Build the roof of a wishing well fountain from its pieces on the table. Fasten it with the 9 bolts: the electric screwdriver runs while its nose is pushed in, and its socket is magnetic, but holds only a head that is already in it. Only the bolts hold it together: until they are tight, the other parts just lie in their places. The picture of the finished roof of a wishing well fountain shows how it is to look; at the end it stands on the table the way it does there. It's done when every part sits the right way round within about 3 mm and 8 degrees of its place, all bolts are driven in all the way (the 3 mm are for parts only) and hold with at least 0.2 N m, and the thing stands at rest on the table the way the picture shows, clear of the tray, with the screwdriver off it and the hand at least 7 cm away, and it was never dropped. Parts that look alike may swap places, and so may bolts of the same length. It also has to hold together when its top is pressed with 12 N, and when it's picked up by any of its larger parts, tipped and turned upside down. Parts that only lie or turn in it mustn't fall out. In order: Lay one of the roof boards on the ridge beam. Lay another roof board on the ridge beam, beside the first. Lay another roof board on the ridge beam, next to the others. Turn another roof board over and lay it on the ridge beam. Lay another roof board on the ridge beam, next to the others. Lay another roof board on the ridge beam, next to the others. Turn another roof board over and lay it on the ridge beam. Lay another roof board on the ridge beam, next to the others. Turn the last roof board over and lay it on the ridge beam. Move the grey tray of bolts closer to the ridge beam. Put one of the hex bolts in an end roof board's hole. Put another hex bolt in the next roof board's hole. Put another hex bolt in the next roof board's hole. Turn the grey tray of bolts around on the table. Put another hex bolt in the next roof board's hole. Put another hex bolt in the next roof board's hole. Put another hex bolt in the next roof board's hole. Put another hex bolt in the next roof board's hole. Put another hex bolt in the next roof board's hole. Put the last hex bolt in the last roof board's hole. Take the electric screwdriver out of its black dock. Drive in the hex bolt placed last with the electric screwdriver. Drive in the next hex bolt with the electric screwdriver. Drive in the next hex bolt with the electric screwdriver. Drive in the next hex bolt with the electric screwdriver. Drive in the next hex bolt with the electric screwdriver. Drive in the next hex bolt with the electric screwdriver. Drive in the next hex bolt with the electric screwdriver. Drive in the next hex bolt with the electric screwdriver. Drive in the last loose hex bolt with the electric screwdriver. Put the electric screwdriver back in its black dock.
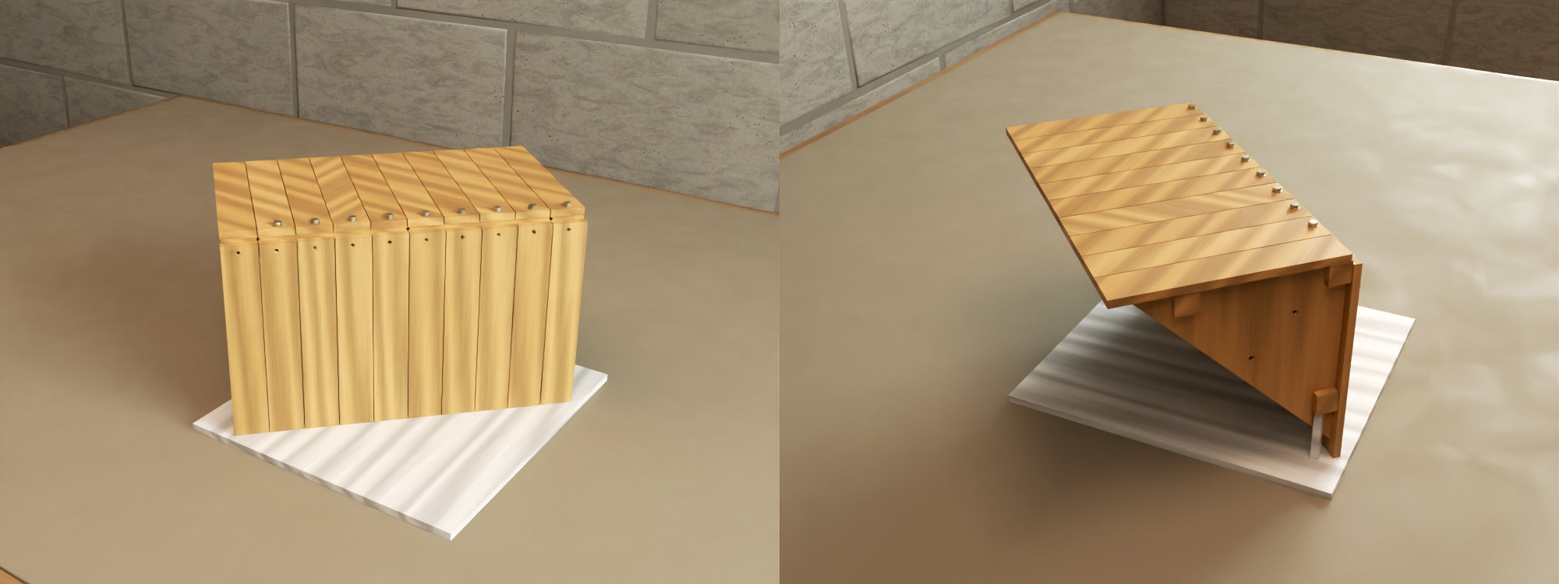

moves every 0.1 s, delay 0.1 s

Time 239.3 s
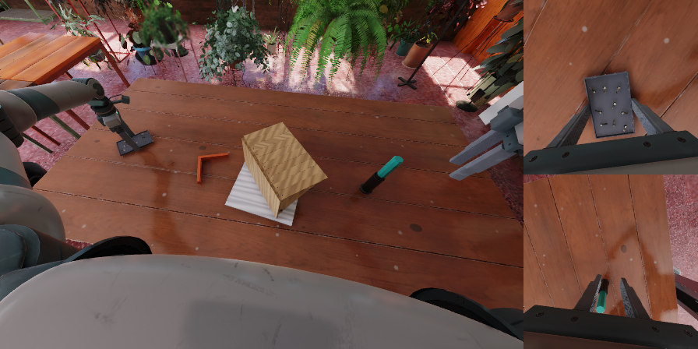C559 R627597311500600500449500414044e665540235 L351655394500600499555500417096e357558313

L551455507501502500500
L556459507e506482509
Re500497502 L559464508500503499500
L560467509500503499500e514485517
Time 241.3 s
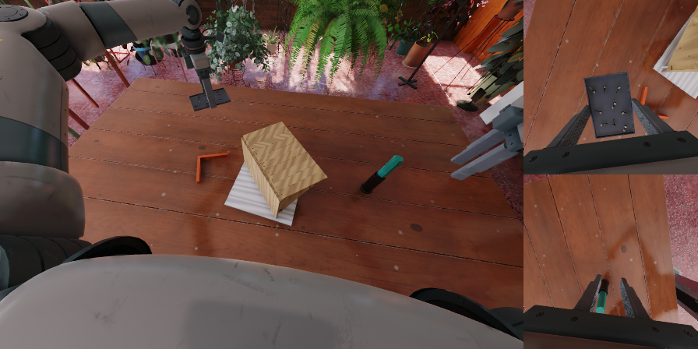C559 R627597311500600500449500414044e664539235 L453609409500600499539499408096e399536344

L554480507501503500500
L546483506
L537486505e539495510
L527488504
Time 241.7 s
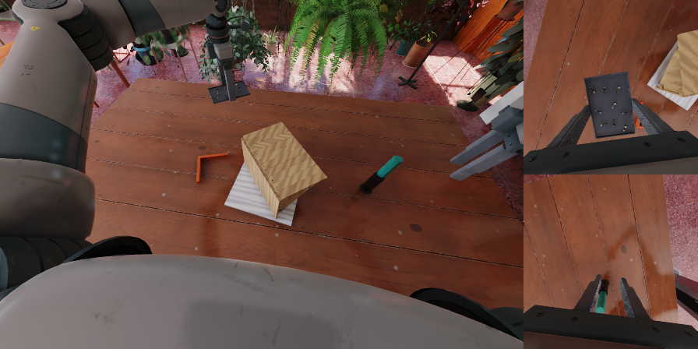C559 R627597311500600500449500414044e664540235 L471604411500600500536500407096e414534348

L515491502
hold
hold
hold
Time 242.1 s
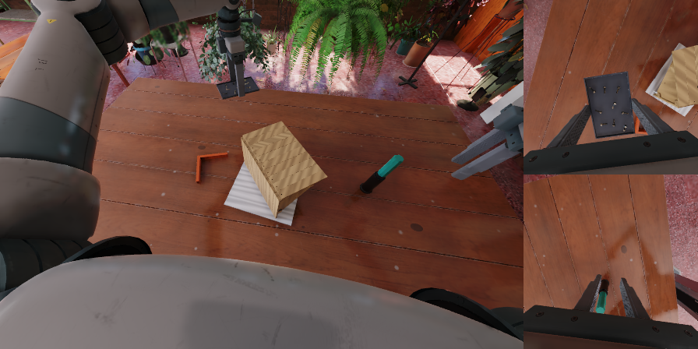C559 R627596311500600500449500414044e664539235 L476601412500600500536500407096e418532349

hold
hold
B498504500
B493513500
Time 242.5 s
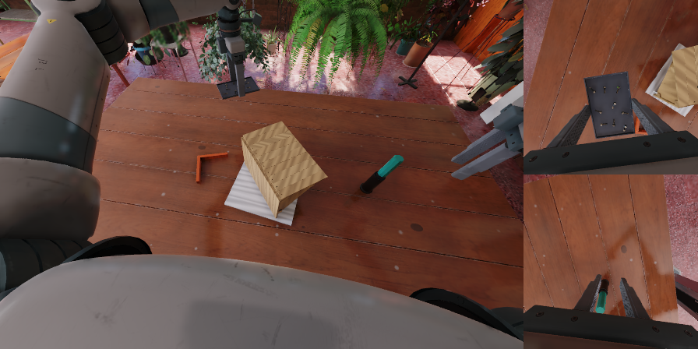C559 R627596311500600500449500414044e663539235 L476601412500600500536500407096e417532349

B487525500
B480537500
B476546500
B473551500
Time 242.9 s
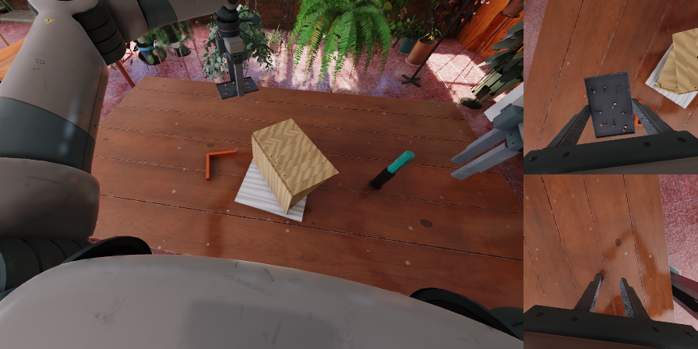C559 R626596311500600500449500414044e665539235 L475601412500600500536500407096e418532349

B472552500
B473550500
B477545500
B482536500
